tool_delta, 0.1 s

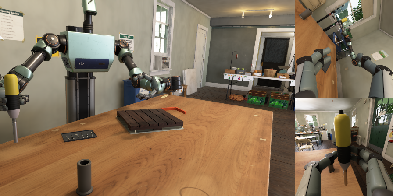R -380 162 583, 76 0 -65, -65 0 -76, 27, tips 0 -22 145, 12 22 146, -12 22 146. L -36 160 979, -83 4 -56, -30 -87 38, 65, tips 0 42 145, 12 -40 147, -12 -41 146. Base. Camera 1168, 1 21 98, 100 -5 0

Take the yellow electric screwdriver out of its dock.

R501499501500500500485t500522491i500484494m500482494 L500499499500500500501t500500500i500500500m500500500 B449481463
